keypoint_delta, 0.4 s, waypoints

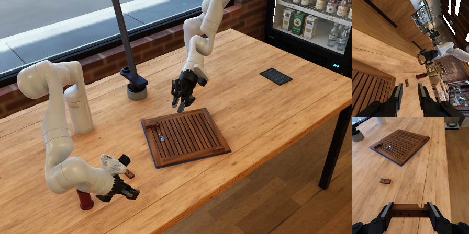R -194 890 797, 33 77 55, 79 8 -60, 65. L -21 812 1145, -33 38 -87, -55 -82 -15, 31. Camera 1770, -2 61 80, 100 4 0

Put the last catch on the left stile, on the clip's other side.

R558517544522472517509469532 L571529517486458501463470494
